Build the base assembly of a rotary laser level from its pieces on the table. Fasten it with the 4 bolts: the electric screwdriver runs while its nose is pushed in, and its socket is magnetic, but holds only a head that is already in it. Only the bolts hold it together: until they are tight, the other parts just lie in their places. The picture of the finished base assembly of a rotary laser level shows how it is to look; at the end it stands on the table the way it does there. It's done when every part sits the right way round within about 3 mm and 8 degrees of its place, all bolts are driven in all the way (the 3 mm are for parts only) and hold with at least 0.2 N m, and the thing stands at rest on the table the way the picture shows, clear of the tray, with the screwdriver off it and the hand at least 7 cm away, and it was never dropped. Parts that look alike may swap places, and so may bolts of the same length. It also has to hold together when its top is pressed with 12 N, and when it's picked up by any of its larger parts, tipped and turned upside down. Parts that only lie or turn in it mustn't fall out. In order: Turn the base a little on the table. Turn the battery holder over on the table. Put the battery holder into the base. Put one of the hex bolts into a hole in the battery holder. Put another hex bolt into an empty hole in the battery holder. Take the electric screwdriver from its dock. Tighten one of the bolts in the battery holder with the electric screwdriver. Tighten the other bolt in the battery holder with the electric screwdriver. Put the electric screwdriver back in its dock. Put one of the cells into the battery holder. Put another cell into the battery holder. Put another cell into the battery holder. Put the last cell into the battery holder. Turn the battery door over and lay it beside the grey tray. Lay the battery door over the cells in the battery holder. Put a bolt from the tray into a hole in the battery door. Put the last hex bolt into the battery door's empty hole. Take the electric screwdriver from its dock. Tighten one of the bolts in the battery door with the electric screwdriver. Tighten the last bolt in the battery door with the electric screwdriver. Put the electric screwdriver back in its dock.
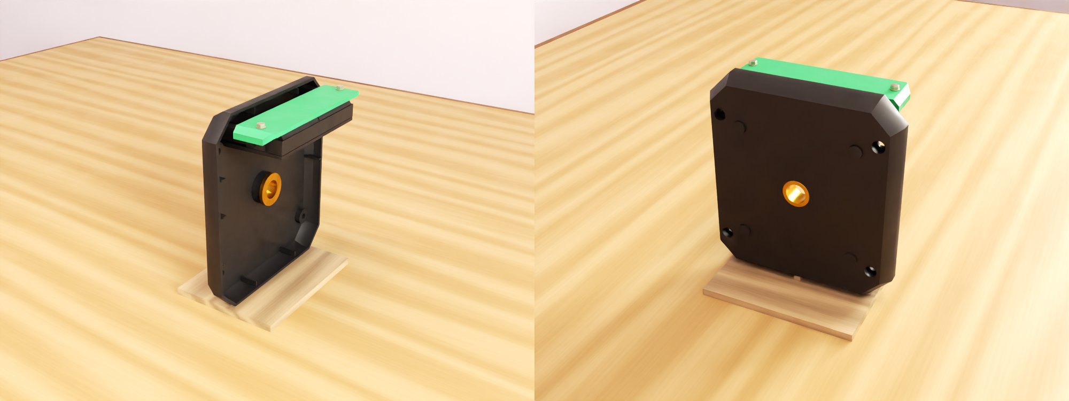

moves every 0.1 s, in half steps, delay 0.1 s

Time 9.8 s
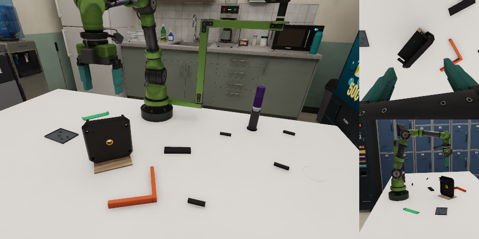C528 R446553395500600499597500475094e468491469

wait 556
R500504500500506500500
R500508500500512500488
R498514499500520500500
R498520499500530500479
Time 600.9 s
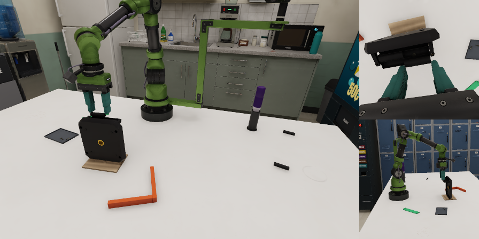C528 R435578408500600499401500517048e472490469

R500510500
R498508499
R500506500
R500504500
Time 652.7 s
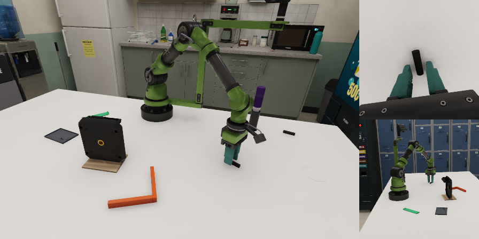C528 R551616395500600500432500426029e511514445

R538444465
R547462459
R548488458
R546516461
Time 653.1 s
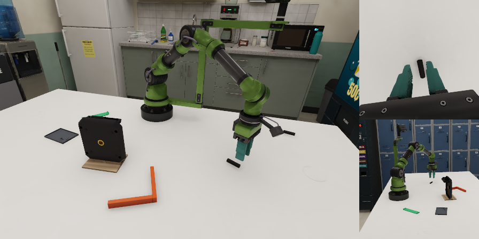C528 R560606388500600500432500426029e513517444

R539534464500500500506
R531536473
R522526479
R511514488
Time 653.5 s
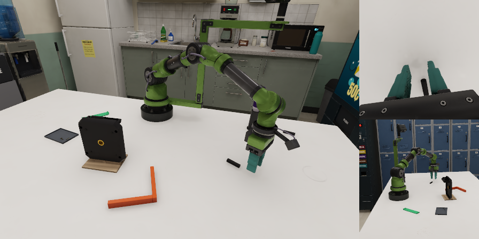C528 R567612381500600500432500426035e520530438

hold
hold
hold
hold
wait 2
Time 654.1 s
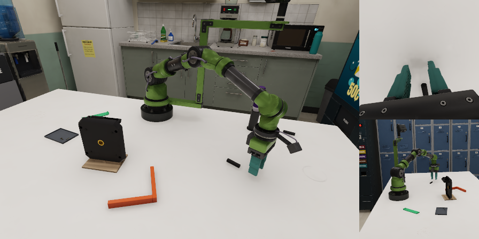C528 R568613380500600500432500426035e520533437

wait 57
R500500500500496500494
R499500502500490500500
R495500504500480500500
R491498506500472500494
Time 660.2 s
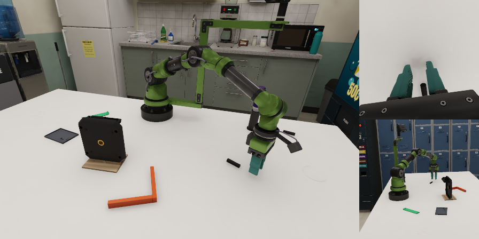C528 R568614380500600500436500423029e520533437

R491498506500466500500
R491498506500462500494
R490498508500462500500
R490498508500462500494
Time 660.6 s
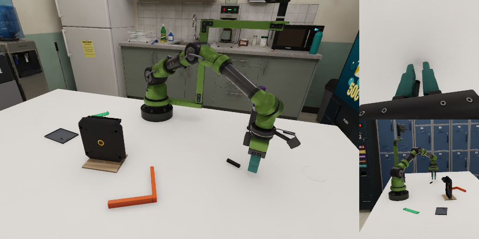C528 R566613381500600500459500409017e518530437

R490500508500462500500
R490500508500462500497
R492498509500462500500
R492498509500462500497
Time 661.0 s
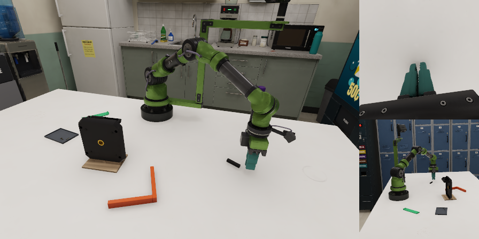C528 R564613383500600500486500401007e516527437

R492500509502462501500
R493500507502462501500
R491500506500462500500
R491500506500462500500
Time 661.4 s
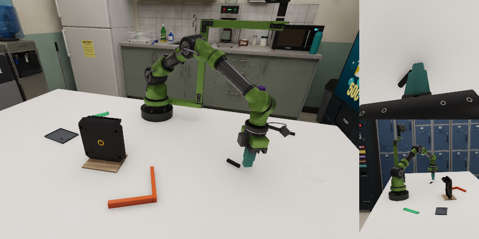C528 R562613385500600500516500401000e514525437

R491500506500462500500
R492498509500462500500e483492496
R491498506499462502500
R491500506500462500500
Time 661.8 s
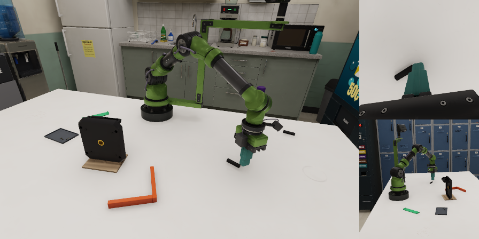C528 R560613387500600499547499411000e510522437

R493500507500462500500
R490500508500462500500
R493500507500462500500
R491500506500462500500
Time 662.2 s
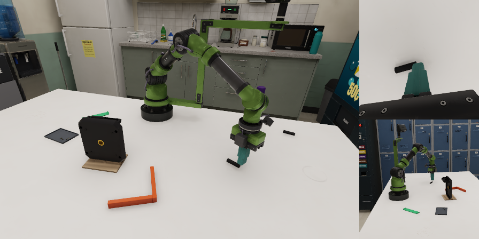C528 R558613388500600499567499426000e508521436

R493500507500462500500
R491500506500462500500
R491500506500462500500
R490498508499462502500
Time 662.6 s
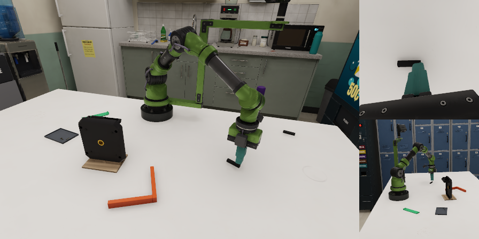C528 R556613389500600499586499449000e506519436

R492498509499462502500
R492500509502462501500
R490500508502462501500
R490500508500462500500
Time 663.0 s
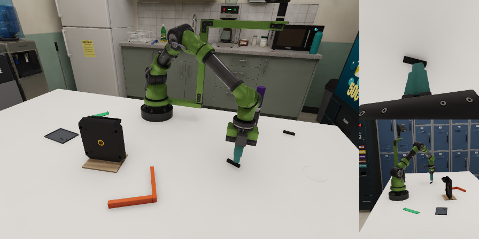C528 R554613391500600499597500475000e503518436

R492502504500464500500
R495502504500470500500
R497508505500478500500
R495514504500488500500
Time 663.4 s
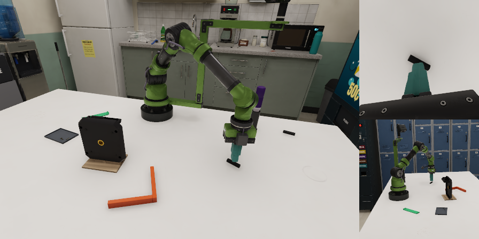C528 R553613392500600498600500500000e501517436

R497514505
R499508502500498500500
R500502500
hold
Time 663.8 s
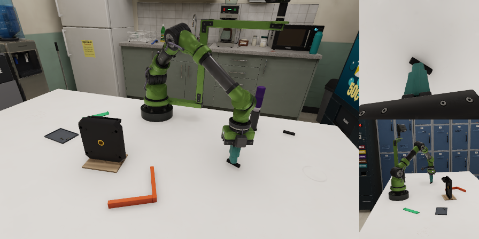C528 R552615393500600498600500504000e500517435

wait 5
R500504500
hold
R500504500
R503504502
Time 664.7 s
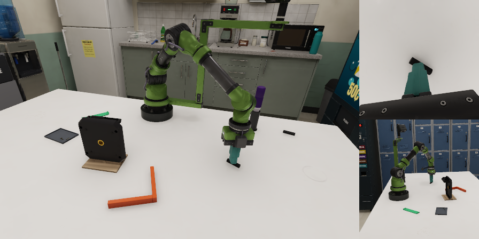C528 R552616393500600498600500504000e501517435

R507504507
R508504510
R509504508
R507502507
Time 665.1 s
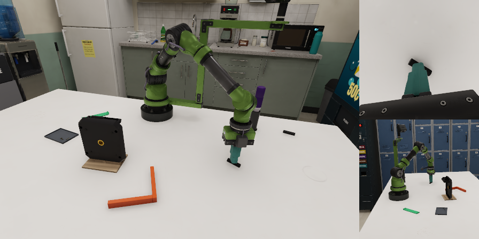C528 R554616394500600498600500504000e501517436

R504502505
R502502504
hold
hold
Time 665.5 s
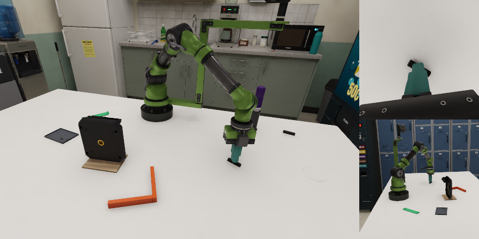C528 R554616395500600498600500504000e502517436

R500502500
hold
Re510498507
hold
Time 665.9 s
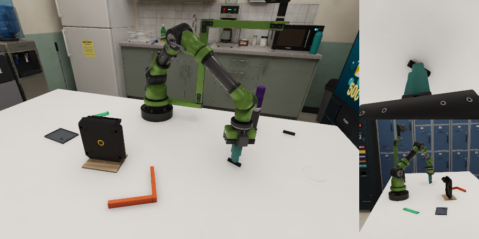C528 R554616395500600499600500504000e503517436

hold
hold
hold
hold
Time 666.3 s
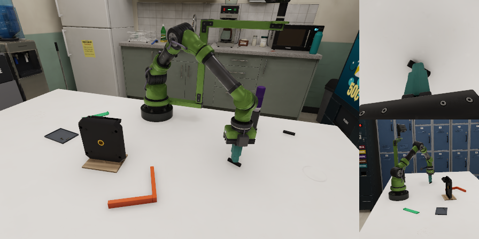C528 R555616395500600499600500504000e503517437

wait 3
R500500500
R500496500
R501490498500498500500
R501486498500494500500
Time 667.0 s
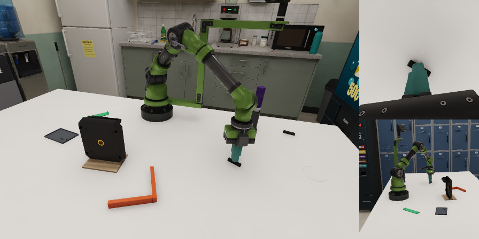C528 R555615395500600499600500504000e503516437

R501486498498486499500
R500488500498476499508
R498490499498468499500
R498490499498464499500
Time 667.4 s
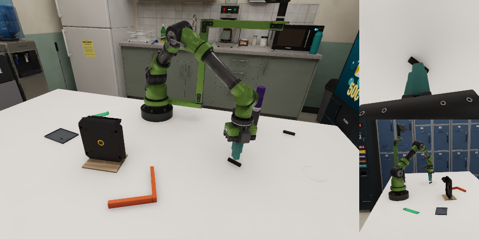C528 R555613395501600498598499518000e502515437

R499490497498462499500
R501488498498460499514
R499488497497462501500
R500490500498462499500
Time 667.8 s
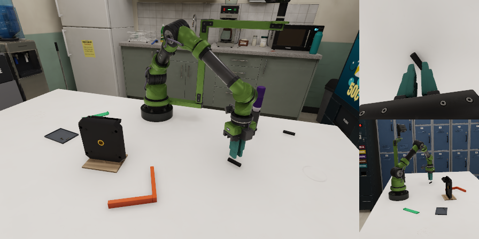C528 R555610395503600496587499549014e499514437

R498490499498462499500
R498490499498462499507
R500492500498462499500
R500494500498462499500
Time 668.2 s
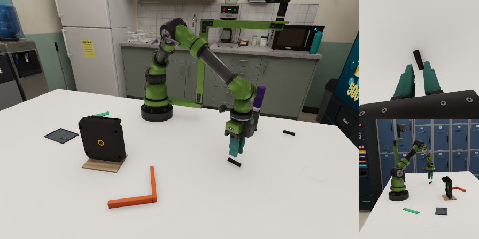C528 R554608394505600496570499572021e496513437

R500494500498462499500
R500494500501462498507
R498496499501462498500
R500498500499462497500
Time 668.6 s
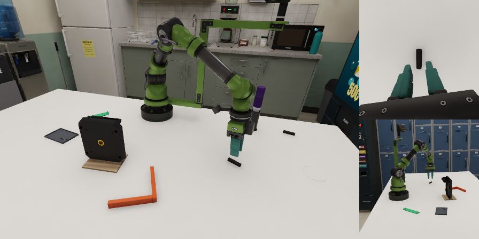C528 R554607394507600497550499587028e494513436

R500500500499462497500
R500502500499462497507
R500502500498462499500
R502502501498462499500
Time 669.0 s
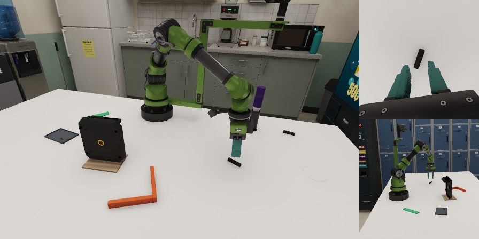C528 R554607394509600499519499598035e491515434

R500504500501462498500
R498506499501462498507
R500508500499462497500
R502508501499462497500
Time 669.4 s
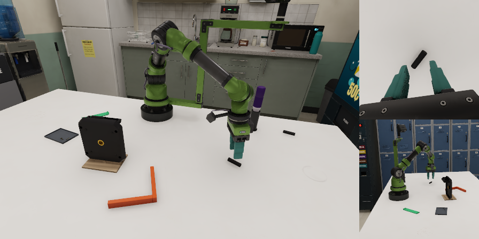C528 R554608394510599502490499599042e490517431

R498510499501462498500
R498510499501462498507
R500510500501462498500
R499512502501462498500
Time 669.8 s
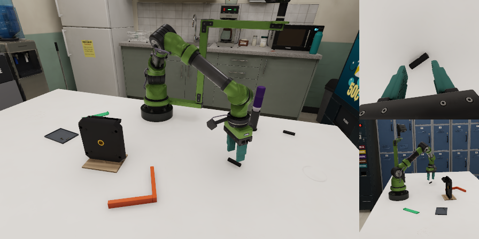C528 R554610394511599505465499594049e489519429

R498512499501462498500
R498512499501464498500
R500512500501464498500e494520484
R500510500501466498508
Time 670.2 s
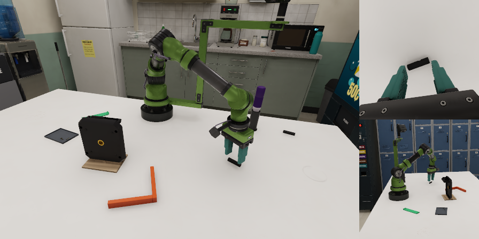C528 R554612394510599509440499580049e488522427

R499508502501474498500
R499504502501482498500
hold
R500500500500498500500
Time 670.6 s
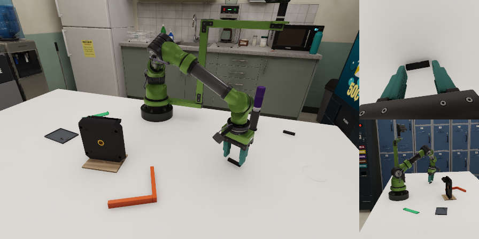C528 R554614394509599511427499568057e487525425

hold
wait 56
R500502500499500502500
R501504498495500504500
R503504499490498508500
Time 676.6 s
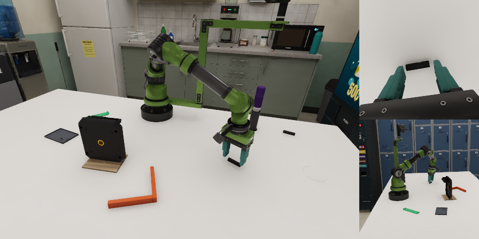C528 R554614394508599510427499568057e488525425

R503506502486498510500
R502508501486500510500
R501510498490500508500
R501510498
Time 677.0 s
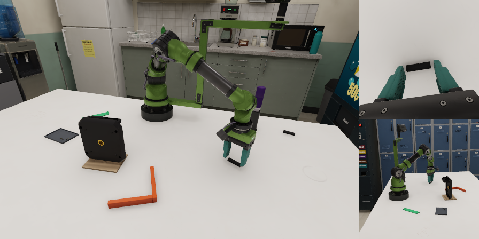C528 R554616395502600501426500568057e492524427

R502506501499500502500
hold
R500500500
R500500500500500500495
hold
R500500500
hold
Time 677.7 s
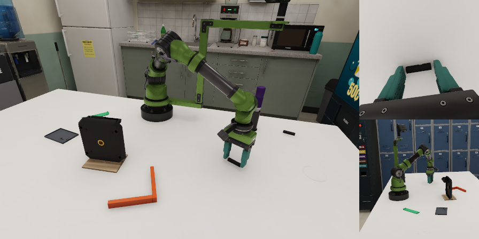C528 R554617395500600500426500568057e493524427

hold
R500500500500500500495
hold
R500500500500500500495
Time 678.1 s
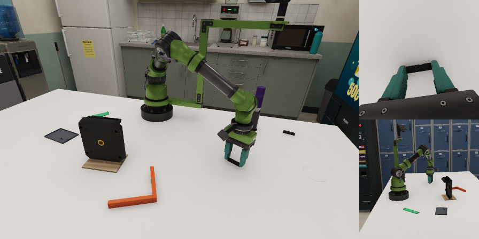C528 R555617394500600500426500568049e493524427

hold
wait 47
R498492499
R496476499
R491458499500504500500
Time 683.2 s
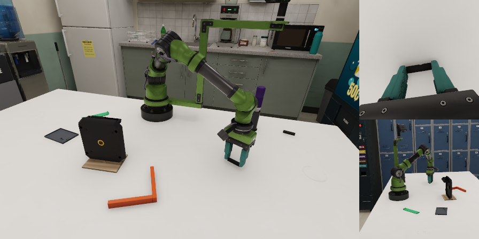C528 R554615394500600500426500568048e493523428

R481444499500514500500
R474438499500526500500
R467440499500534500500
R461444500502536501500
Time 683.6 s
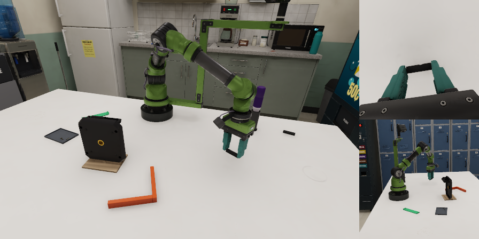C528 R550603394501600500436501577048e488514433

R458446498502536501500
R458446498500536500500
R455444499500536500500
R455444496500536500500
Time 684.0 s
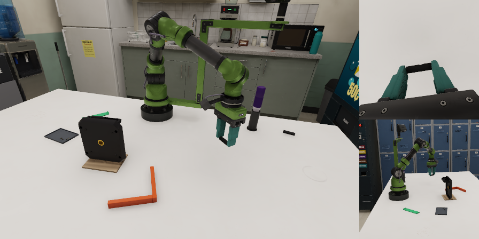C528 R542593394501600500457501590048e483508438

R455446496502538501500
R456448497502538501500
R455454499499536502500
R450460500499536502500
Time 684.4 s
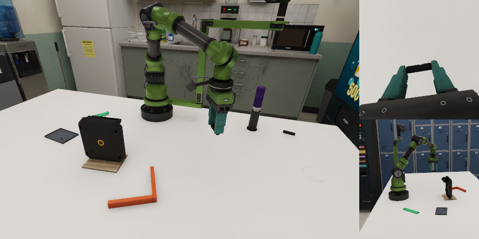C528 R532581393501600500484500599048e478502446

R446464502502536501500
R441468501502536501500
R440474503500538500500
R440480503500538500500
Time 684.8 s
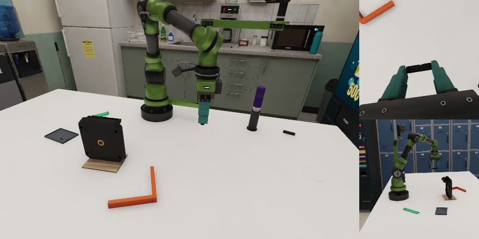C528 R520573393500600500511500599048e475497453

R437486503502536501500
R435492504502536501500
R430498503500536500500
R430500503500536500500
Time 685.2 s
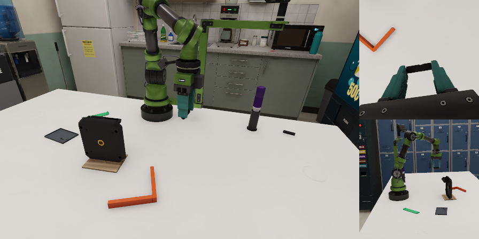C528 R505569394500600500541500591048e471493463

R429502505500536500500
R431502506501536503500
R429500505501538503500
R429500505500538500500
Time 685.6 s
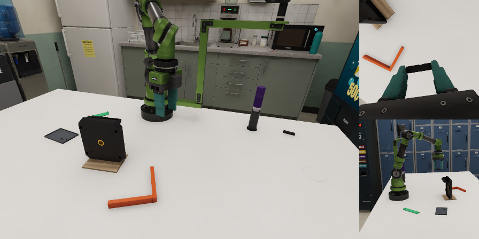C528 R489570395500600500565500576048e470491468

R431500506500536500500
R431502506502536501500
R430502503500536500500
R428500502500536500500
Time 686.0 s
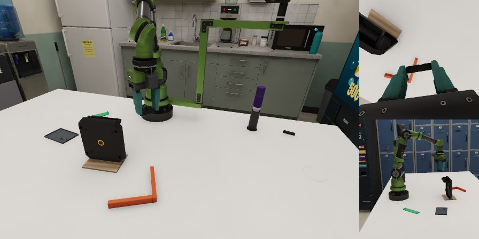C528 R476570396500600500581500558048e468490470

R428500502500538500500
R429500505502538501500
R431500509501536503500
R432500512499536502500
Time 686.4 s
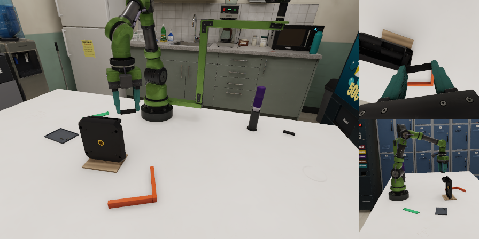C528 R460570397500600501594499533048e466490471

R431500513500536500500
R430500518500536500500
R433500520500536500500
R442504518500534500500
